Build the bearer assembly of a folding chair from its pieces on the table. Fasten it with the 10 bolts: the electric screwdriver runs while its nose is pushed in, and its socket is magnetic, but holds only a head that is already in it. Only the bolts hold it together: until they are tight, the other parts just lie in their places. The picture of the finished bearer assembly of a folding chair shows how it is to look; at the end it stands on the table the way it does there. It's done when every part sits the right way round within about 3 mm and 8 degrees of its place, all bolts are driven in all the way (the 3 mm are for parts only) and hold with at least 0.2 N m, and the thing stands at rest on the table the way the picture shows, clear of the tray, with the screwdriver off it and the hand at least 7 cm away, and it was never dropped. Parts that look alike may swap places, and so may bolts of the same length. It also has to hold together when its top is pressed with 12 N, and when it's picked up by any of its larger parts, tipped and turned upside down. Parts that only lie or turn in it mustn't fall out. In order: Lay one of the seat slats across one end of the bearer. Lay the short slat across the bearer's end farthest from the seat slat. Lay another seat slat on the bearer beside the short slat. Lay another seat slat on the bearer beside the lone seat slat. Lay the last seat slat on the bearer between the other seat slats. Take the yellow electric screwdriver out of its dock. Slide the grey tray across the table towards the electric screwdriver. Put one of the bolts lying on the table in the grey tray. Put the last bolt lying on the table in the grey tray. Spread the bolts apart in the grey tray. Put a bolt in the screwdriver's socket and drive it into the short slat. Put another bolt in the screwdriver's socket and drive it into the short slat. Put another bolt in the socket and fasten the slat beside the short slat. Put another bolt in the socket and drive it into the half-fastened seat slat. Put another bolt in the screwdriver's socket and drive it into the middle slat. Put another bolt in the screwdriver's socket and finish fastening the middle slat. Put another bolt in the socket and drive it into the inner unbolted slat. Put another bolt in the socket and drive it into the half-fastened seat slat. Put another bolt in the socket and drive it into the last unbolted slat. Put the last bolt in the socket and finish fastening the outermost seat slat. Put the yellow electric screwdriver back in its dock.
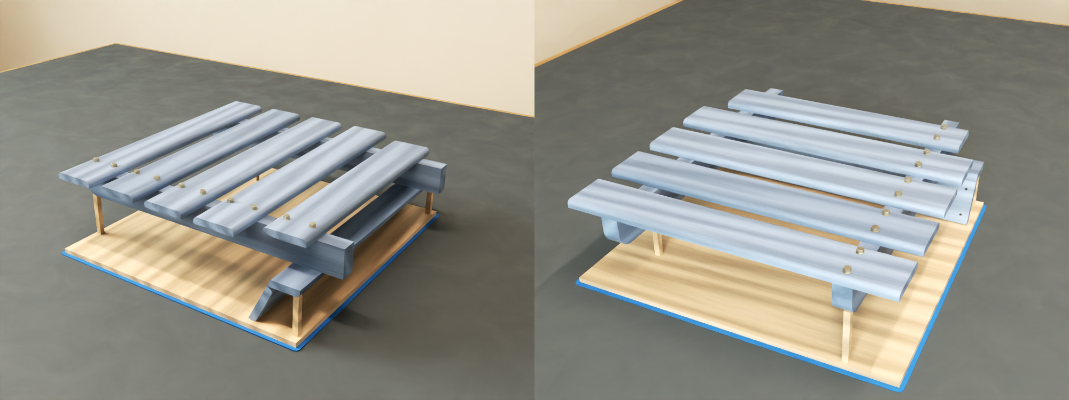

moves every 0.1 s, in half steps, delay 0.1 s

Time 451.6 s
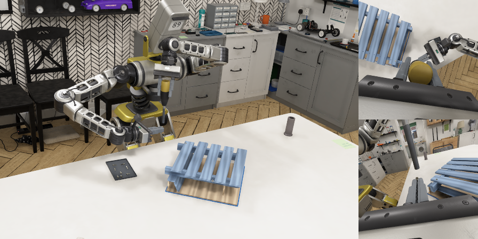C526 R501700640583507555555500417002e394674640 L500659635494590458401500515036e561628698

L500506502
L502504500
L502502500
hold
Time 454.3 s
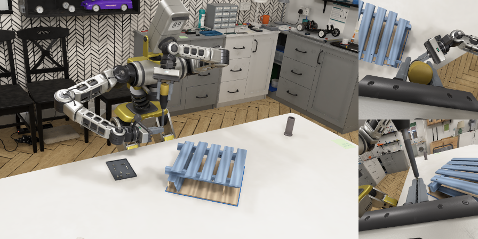C526 R501700640583507555555500417002e394674640 L500663636494590458401500516036e562630698

L500504502
L500504500
L500506500
L500508500
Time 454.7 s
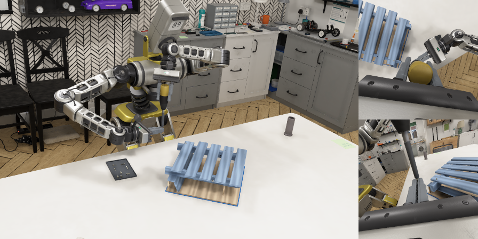C526 R501700640583508555555500417002e394674640 L500664636493590458401500516036e563631698

R500496500 L500510500
L500510500
hold
L500508500502500498500
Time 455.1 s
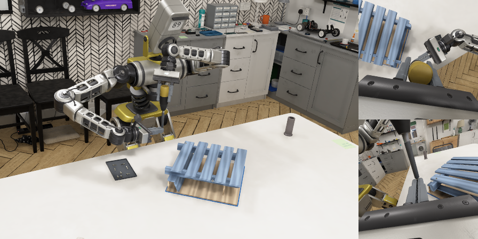C526 R501700640583508555555500417002e394674640 L500665636493590458401500516036e563631698

hold
hold
L500504502
hold
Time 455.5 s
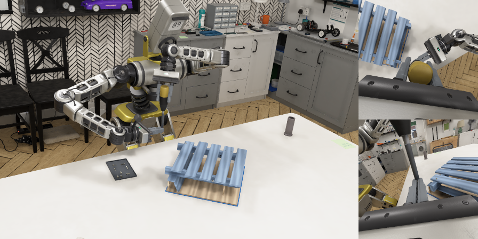C526 R501700640583508555555500417001e394674640 L500665636493591458401500516036e563631698

L500502502
L500500500
L502498500
L502498502
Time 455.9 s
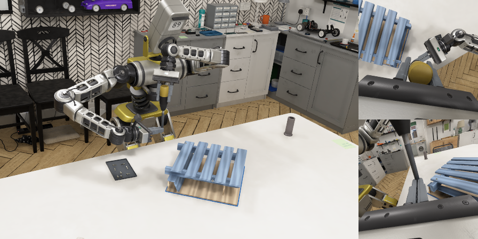C526 R501700640583508555555500417001e394674640 L500665636494591458401500516036e563631698

L502498502
hold
hold
hold
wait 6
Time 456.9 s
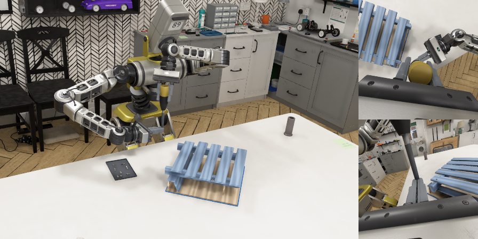C526 R501700640583508555555500417001e394674640 L500665636493591458401500516036e563631698

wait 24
R500500500500500500514
R500500500500500500511
hold
L498496500
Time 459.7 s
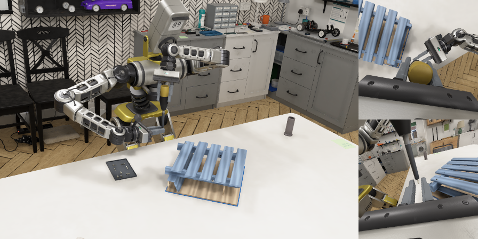C526 R501700640583508555555500417013e394674640 L500665636494591459401501516036e563631698

hold
hold
hold
hold
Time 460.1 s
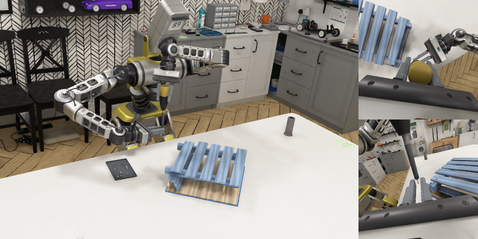C526 R501700640583508555555500417012e394674640 L500665636494591459401501516036e562631698

R492500496 L504490500
R477500487 L510476500500494500500
R463502475498500504500 L532474497500480500500
R451508470492500512500 L566492496498460500500
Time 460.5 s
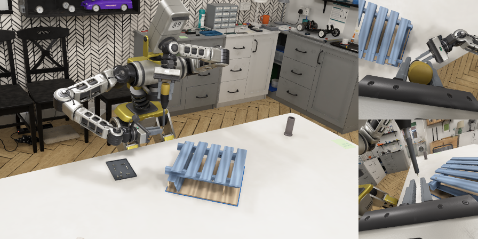C526 R498700638583508555555500417012e393673641 L501662636495591458401501513036e562630698

R447518468487500527503 L594512494498444500500
R445526472480500541500 L606528496500436500500
R447530476474502549496 L604534494500436500500
R447534480472502553500 L596538496500440500500
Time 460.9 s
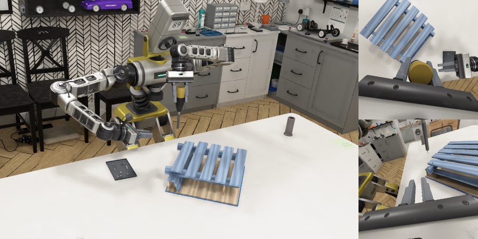C526 R487704632579532553555503416013e389667644 L521665635512591459404500472036e568628702

R449534480472504555500 L580536499500452500500
R449532480472506555500 L554534500502466500500
R449530480470506555500 L532530499502480500500
R449530478470506555500 L512522500
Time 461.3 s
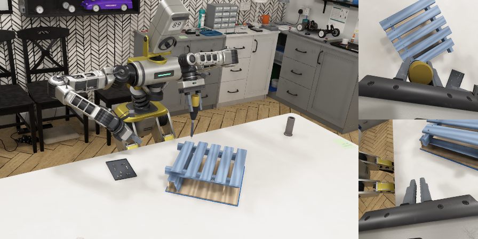C526 R476711627559570540550506414011e386661647 L536673634524591466418501443036e573631704

R449530478468506553503 L502514502500498500500
R449528478468506553500 L500508502
R447526480470506551496 L500504500
R449526480470506549500
